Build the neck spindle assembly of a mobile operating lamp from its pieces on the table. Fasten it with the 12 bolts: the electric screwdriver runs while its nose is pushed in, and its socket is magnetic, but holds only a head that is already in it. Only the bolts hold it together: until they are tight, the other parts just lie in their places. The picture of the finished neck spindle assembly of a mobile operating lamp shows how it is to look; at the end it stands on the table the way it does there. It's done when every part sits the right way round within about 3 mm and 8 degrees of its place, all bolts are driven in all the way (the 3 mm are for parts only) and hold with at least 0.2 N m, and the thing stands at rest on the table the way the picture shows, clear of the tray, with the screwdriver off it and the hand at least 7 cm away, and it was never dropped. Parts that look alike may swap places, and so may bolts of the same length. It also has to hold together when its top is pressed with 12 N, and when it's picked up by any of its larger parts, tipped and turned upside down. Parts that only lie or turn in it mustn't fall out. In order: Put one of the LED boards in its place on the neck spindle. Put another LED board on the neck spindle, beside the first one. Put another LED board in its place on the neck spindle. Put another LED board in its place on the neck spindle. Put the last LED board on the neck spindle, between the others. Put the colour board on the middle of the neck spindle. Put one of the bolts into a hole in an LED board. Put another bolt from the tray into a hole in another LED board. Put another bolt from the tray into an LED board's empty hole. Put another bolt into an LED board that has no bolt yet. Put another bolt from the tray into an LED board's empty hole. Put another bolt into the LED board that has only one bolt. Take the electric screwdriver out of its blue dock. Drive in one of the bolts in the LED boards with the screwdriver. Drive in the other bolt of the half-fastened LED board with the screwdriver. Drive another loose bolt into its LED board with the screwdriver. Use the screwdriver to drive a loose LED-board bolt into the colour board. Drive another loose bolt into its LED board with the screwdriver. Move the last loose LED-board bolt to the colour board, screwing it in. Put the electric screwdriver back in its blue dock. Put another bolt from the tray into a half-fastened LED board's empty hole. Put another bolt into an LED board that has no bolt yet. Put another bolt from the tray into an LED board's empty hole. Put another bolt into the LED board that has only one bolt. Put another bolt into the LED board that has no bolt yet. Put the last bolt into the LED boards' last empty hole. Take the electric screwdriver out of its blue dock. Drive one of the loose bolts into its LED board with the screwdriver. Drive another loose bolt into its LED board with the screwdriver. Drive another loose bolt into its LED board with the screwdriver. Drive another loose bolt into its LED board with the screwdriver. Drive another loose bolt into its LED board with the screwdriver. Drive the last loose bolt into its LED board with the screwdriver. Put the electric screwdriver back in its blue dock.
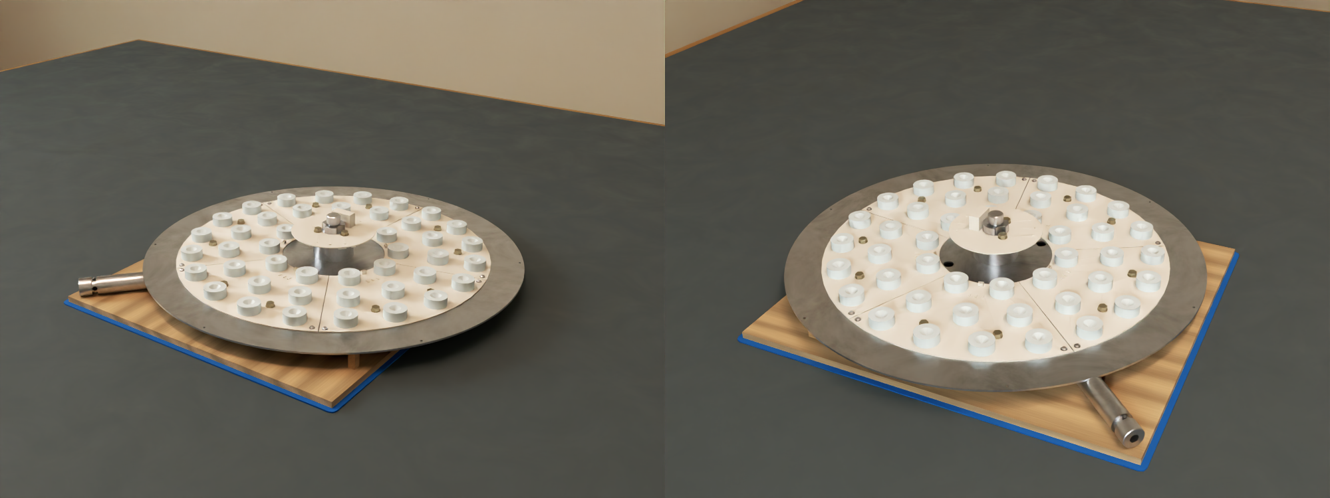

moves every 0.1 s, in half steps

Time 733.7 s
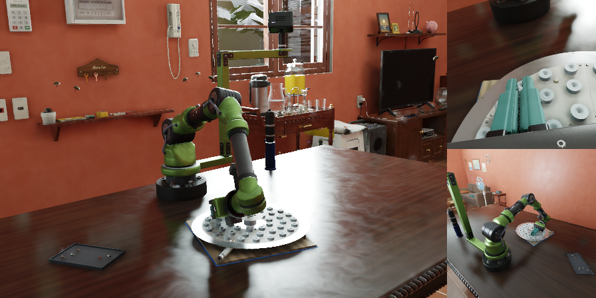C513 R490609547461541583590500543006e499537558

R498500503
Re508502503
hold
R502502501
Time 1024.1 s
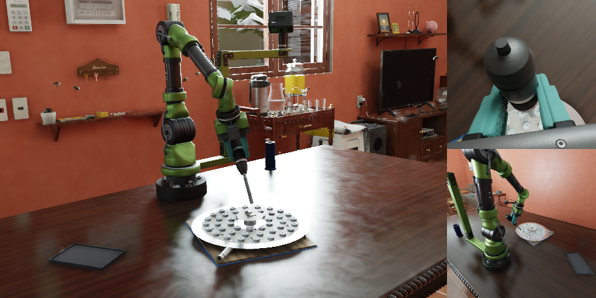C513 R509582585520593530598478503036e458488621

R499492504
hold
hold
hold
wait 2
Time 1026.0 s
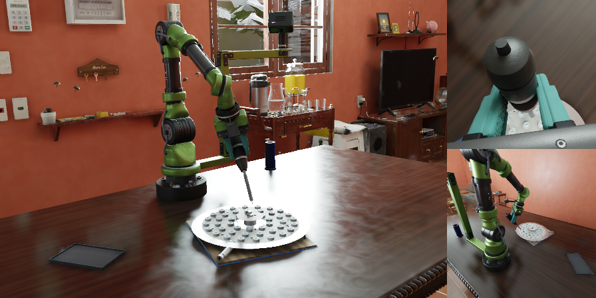C513 R509579585522593531597477499036e457488622

R513482480512522497500
R516482477517526495500
R517482475518530494500
R515484474519530495500
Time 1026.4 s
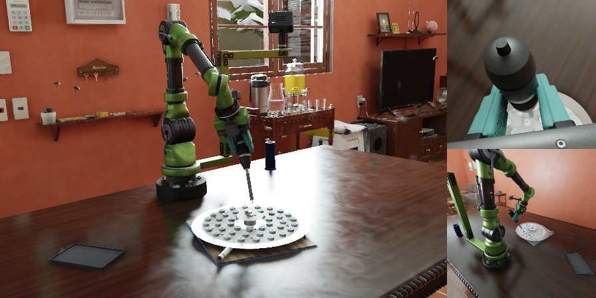C513 R513576580532587537594476476036e460488618

R514486473522530495500
R514488473524530496500
R515488471525528497500
R515488471525526497500
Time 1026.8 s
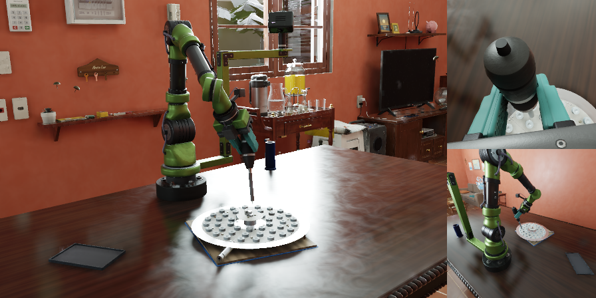C513 R516573573543578545586480452036e465489611

R515490471524526499500
R515492471524526499500
R512492471527526498500
R513494474527522498500
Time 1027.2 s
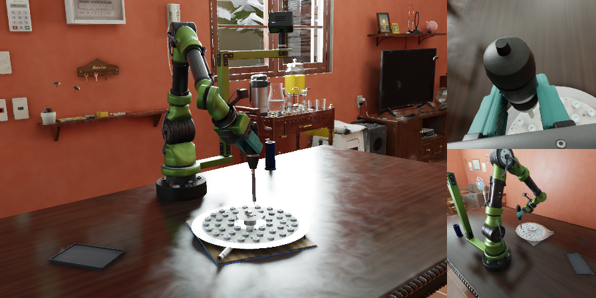C513 R519572567553569550574491434036e469490602

R512498479523518500500
R508502483517514501500
R504504488513510500500
R505504494508506499500
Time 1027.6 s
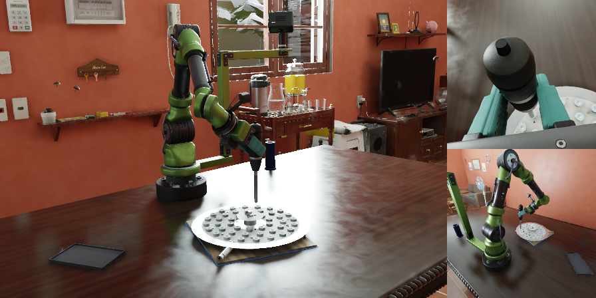C513 R521573564558562553568499426036e472493596

hold
hold
hold
hold
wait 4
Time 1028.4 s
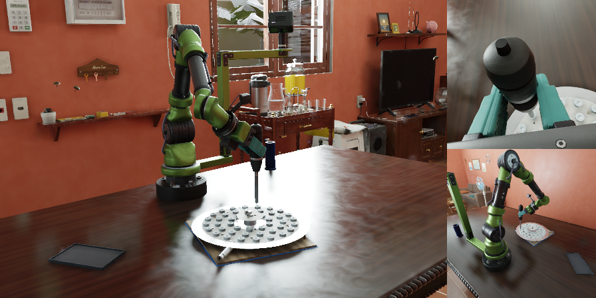C513 R521573564558562553567500426036e472493595

hold
hold
hold
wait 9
R497498498
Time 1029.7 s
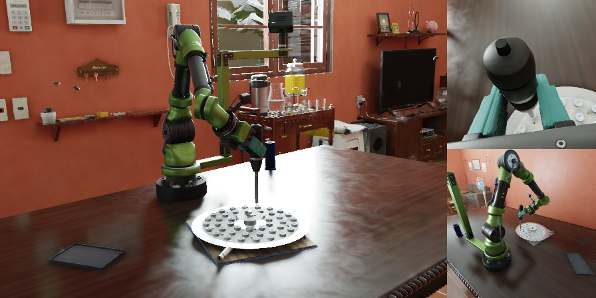C513 R521573564558562553567500426036e472493595

R492498491
R488502486
R490506487
R495508491
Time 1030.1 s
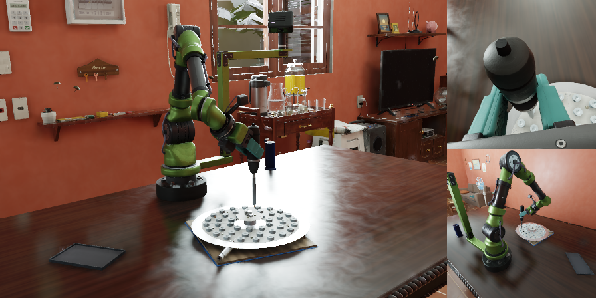C513 R519574562558562553567500426036e473493593

R498506496
hold
R499502502
hold
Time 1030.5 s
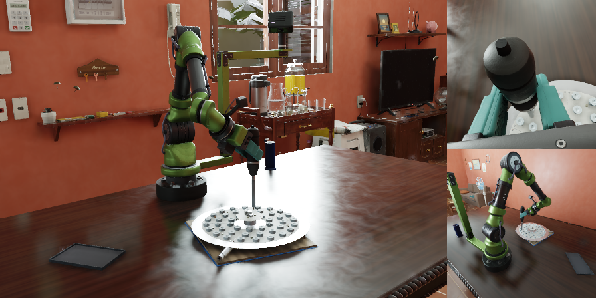C513 R518575561558562553567500426036e473494593

R498502499
R498502499
R500502500
hold
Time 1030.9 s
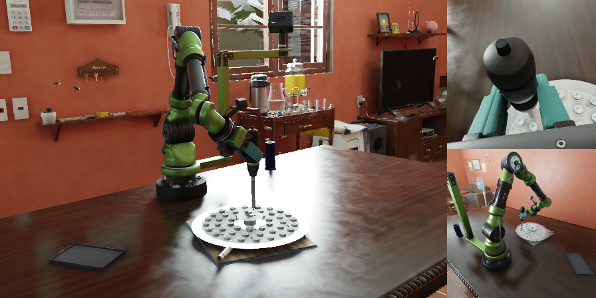C513 R518576561558562553567500426036e473494592

hold
hold
hold
hold
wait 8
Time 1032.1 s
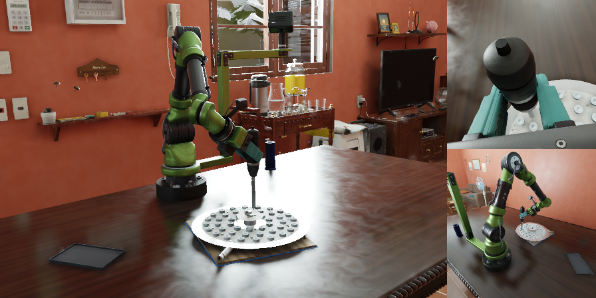C513 R518576561558562553567500426036e473494592

R500500500
R500502500
R500502500
R500502500
R500502503
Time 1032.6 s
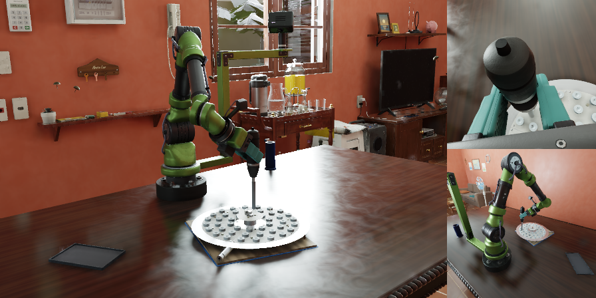C513 R518576561558562553567499426036e473494592

R501502506
R501502506
hold
R497502500
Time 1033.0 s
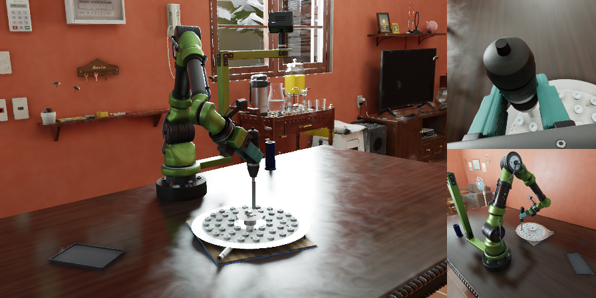C513 R519577562558563552567499426036e473494593

R494502495
R495504493
hold
R502502501
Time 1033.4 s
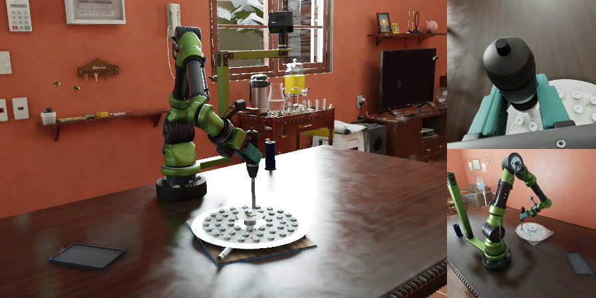C513 R518577561559561553567499426036e473494591

R508502503
R508502503
R505502504
R499502502
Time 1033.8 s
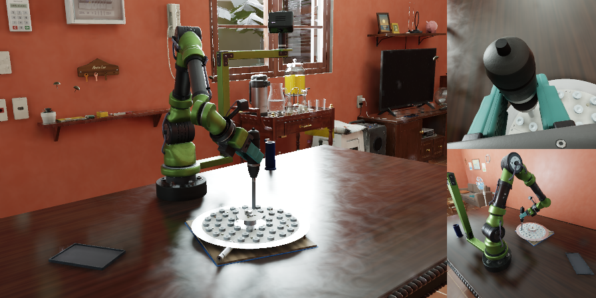C513 R519577561558563552567500426036e473494592

R492500501
R492500501
R493502502
hold
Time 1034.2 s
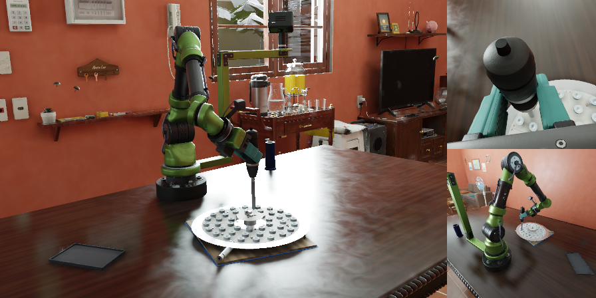C513 R518576561559561552567498426036e473494592

R497502500
hold
hold
hold
hold
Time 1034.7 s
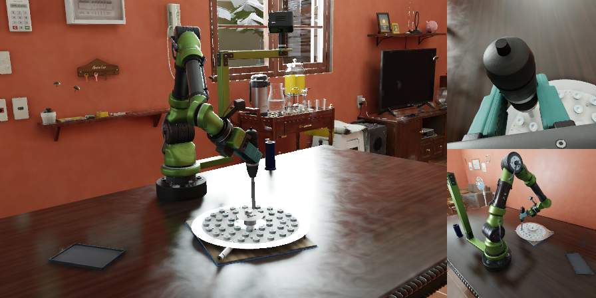C513 R518576561559561552567498426036e473494592

hold
hold
hold
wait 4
R500504500
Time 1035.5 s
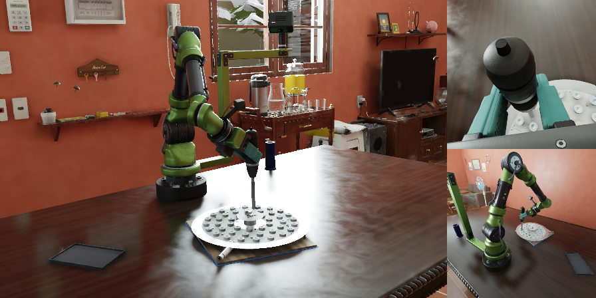C513 R518576561559561552567498426036e473494592

R503504500
R503504500
R503506500
R500508500
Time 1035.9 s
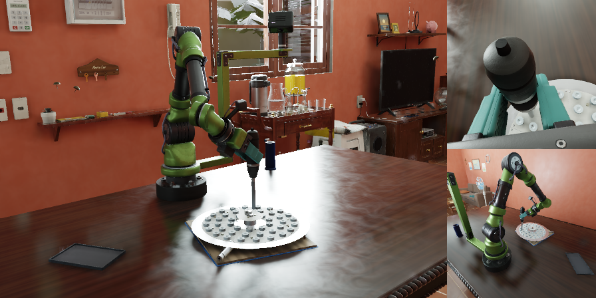C513 R518577561559562553567499426036e473494592

R500508500
hold
R500506500
R500508500
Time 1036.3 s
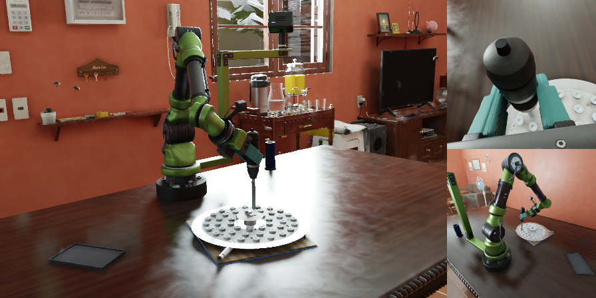C513 R518577561559562553567499426036e474494591

hold
R502506501
hold
R502506501
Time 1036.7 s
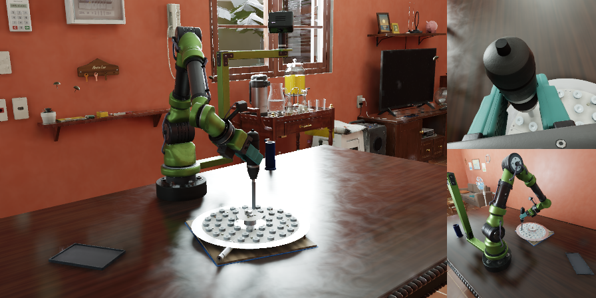C513 R518578561558562553567500426036e474495591

hold
hold
hold
R502506501
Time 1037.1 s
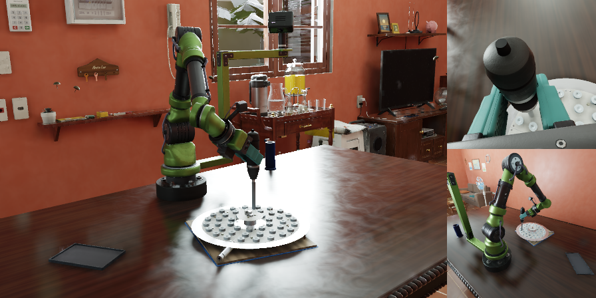C513 R518578561558562553567500426036e474495591

R502508501
hold
hold
hold
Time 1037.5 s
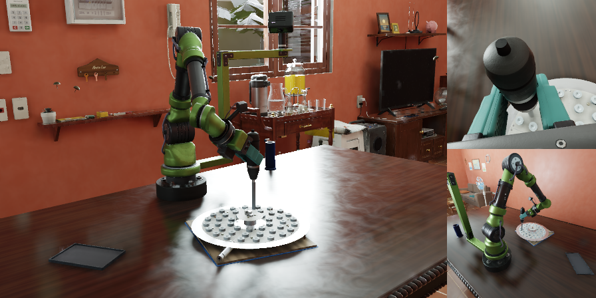C513 R518578561558562553567500426036e474495591

hold
hold
hold
R500506500
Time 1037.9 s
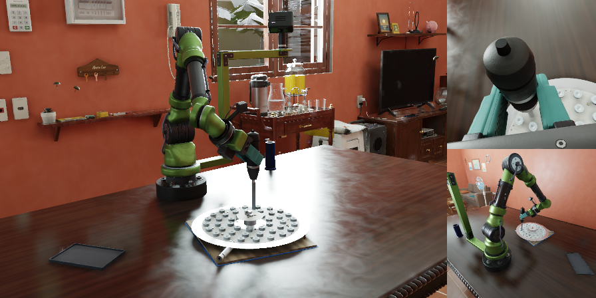C513 R518578561558562553567500426036e474495591

hold
hold
R502506501
hold
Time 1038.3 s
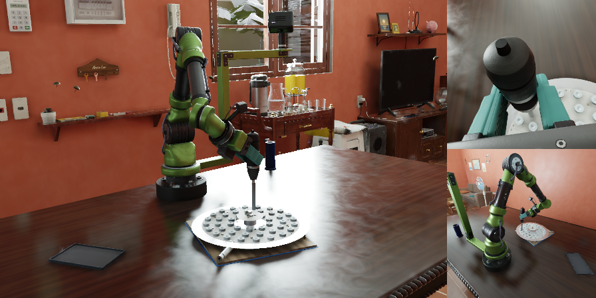C513 R518578561558562553567500426036e474495591

hold
hold
hold
hold
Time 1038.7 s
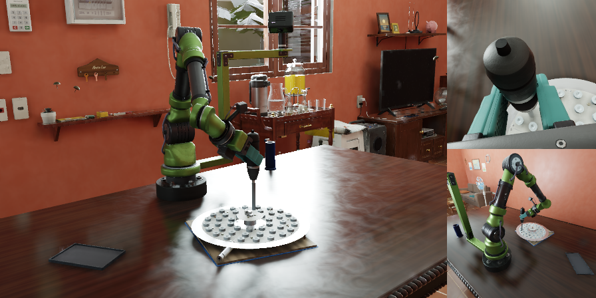C513 R518578561558562553568500427036e474495591

hold
hold
hold
R500504500
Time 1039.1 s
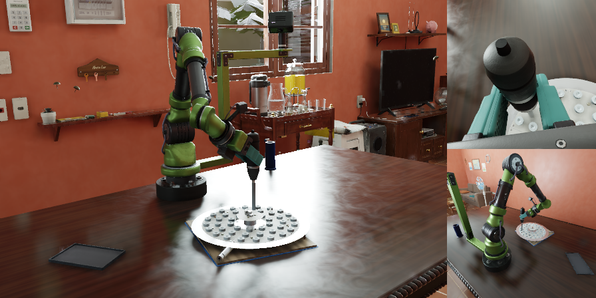C513 R518578561558562553567500426036e474495591

R500502500
R500500500
hold
R502502501
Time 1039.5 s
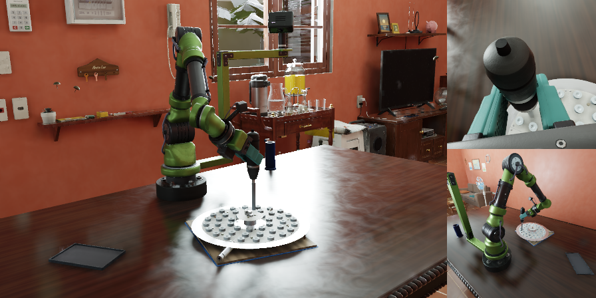C513 R518578561558562553567500426036e474495591

hold
hold
hold
hold
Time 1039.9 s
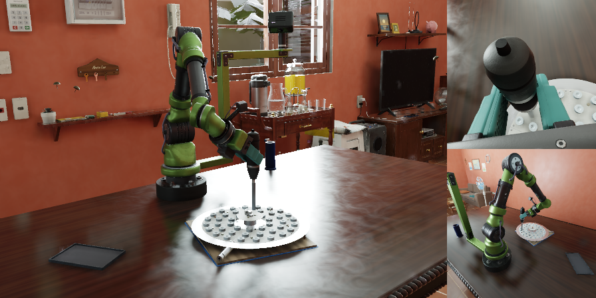C513 R519578561558562553567500426036e474495591

hold
hold
hold
hold
hold
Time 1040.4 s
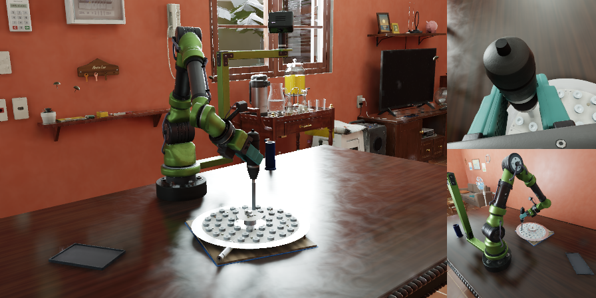C513 R519578561558562553567500426036e474495591

hold
hold
hold
hold
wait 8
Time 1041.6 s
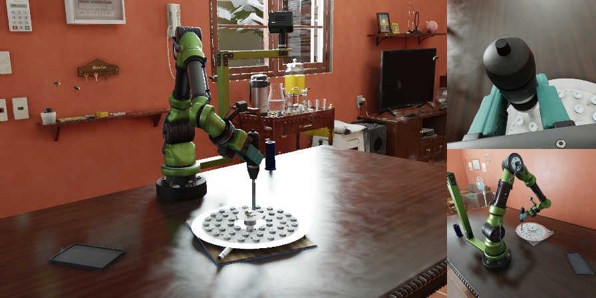C513 R519578561558562553567500426036e474495591

hold
hold
hold
hold
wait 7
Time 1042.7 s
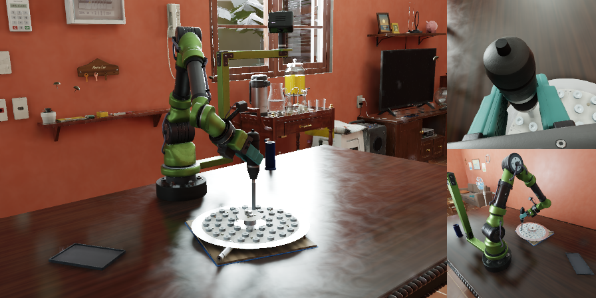C513 R519578561558562553567500426036e474495591

hold
hold
hold
hold
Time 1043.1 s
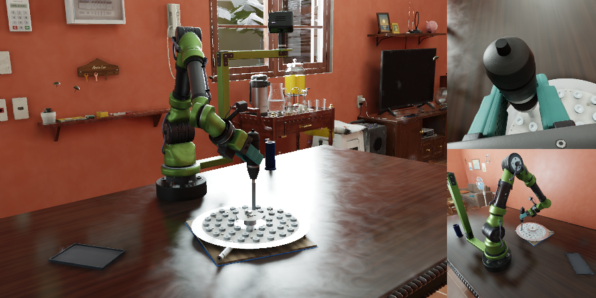C513 R519578561558562553567500426036e474495591

hold
hold
hold
hold
